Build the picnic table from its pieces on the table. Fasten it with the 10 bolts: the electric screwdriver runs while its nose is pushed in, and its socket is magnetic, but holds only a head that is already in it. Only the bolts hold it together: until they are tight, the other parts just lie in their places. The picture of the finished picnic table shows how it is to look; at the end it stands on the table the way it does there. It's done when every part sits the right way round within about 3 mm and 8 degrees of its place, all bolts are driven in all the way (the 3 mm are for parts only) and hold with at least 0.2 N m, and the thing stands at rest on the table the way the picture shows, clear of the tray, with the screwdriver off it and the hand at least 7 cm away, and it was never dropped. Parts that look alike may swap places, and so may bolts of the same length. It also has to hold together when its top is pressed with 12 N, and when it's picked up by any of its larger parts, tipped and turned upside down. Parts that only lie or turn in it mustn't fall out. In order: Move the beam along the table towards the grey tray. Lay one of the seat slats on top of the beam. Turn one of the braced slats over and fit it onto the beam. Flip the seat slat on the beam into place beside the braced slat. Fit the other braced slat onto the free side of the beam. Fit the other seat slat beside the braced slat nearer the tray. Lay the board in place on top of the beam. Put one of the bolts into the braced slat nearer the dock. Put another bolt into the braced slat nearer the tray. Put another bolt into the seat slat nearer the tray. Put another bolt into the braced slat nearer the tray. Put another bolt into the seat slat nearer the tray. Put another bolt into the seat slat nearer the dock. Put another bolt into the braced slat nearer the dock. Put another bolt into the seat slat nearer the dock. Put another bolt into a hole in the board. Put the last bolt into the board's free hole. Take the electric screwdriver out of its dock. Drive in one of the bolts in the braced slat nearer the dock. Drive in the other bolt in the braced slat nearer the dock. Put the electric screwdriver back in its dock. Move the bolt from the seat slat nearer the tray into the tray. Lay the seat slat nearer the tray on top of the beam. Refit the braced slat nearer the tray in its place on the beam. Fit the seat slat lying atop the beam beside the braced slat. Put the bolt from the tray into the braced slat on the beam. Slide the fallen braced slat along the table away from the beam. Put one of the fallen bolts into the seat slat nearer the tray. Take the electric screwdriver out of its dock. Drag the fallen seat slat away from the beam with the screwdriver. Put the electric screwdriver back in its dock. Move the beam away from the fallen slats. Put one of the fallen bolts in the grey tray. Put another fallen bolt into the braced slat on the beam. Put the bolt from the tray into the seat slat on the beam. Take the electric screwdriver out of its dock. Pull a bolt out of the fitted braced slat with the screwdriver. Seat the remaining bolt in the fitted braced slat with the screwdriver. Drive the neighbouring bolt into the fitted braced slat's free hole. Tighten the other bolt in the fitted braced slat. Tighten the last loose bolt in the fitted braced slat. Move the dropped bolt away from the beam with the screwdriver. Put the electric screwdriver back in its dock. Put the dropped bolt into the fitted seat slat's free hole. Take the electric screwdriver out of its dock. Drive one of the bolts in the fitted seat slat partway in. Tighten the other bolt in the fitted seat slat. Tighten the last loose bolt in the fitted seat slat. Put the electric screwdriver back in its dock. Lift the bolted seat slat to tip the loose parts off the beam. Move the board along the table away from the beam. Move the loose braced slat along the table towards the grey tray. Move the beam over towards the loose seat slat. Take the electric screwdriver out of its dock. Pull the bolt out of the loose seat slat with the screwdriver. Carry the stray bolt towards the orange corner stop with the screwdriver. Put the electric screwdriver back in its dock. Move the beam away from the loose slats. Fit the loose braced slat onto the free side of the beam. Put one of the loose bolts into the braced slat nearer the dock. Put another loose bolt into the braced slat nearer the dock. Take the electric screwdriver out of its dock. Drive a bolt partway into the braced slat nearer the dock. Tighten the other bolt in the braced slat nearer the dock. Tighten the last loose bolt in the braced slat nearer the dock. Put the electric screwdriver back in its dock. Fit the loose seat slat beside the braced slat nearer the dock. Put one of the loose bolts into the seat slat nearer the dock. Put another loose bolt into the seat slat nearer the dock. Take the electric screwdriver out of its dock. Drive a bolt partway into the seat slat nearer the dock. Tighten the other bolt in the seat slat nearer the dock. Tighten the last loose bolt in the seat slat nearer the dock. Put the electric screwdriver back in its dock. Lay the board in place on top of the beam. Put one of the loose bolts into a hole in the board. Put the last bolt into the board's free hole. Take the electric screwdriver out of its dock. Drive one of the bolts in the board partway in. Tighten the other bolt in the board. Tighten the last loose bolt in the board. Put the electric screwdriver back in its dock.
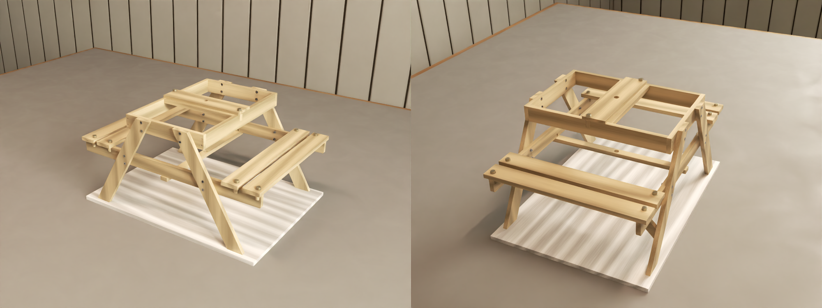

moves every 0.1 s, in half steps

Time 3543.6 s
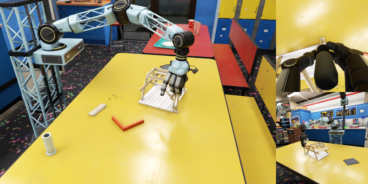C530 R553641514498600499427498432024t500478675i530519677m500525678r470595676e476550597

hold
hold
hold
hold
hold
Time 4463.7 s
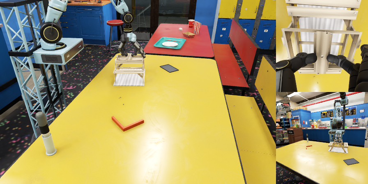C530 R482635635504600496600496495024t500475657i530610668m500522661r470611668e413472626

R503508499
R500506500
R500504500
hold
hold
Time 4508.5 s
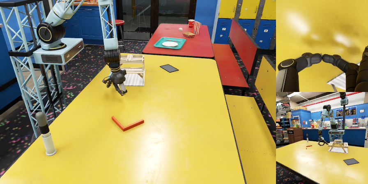C530 R468669557510598514444494583000t500487658i530619662m500510660r470619662e440493581

R504470522
R505478516
hold
hold
hold
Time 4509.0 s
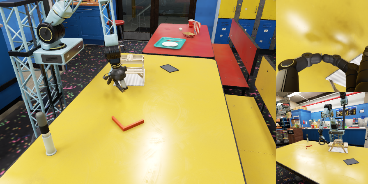C530 R469666560510598514444494583000t500487658i530619662m500510660r470619662e438490586

hold
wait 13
R499506502
R499514502
R500528500
R500538500
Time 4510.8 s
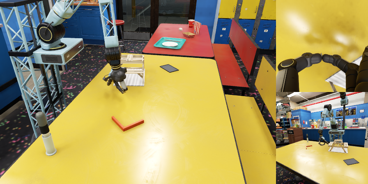C530 R469669560510598514444494583000t500487658i530619662m500510660r470619662e440492584

R498540499
R498536499
R500526500
R500514500
R500504500i500501499
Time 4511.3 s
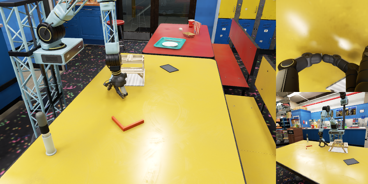C530 R469677560510598514444494583000t500487658i530619662m500510660r470619662e444498578

Rt500499500i500501500m500501500
R500500500
Ri500501499
Rt500498500i500503498m500502500r500502498
Ri500504497r500503497
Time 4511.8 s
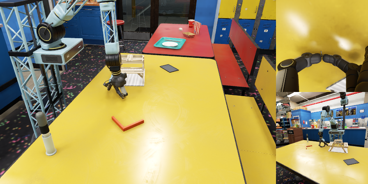C530 R469677560510598514444494583002t500486658i530620661m500511660r470620661e444498578

Ri500504497r500504496
Ri500503497
R502494501r500503498
R502486501i500503497
R504476505i500504496
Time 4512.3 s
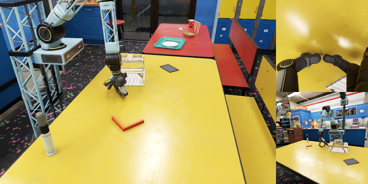C530 R469676560510598514444494583004t500485658i530621660m500513660r470625657e443497579

R510470507
R511472508i500505496
R508480506
R505490503
Ri500501499
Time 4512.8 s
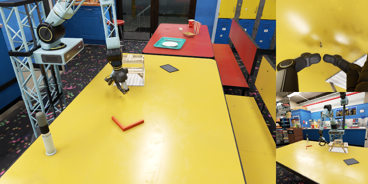C530 R471670562510598514444494583004t500485658i530625657m500513660r470625657e441493585

hold
R500500500
hold
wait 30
R500500500500498500500
R498498499500494500500
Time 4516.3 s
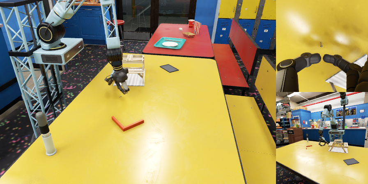C530 R471670562510598514444494583004t500485658i530625657m500513660r470625657e442494585

R496494498500490500500
R495494497500484500500
R495498497500480500500
R496502498500480500500
R496504498500482500500
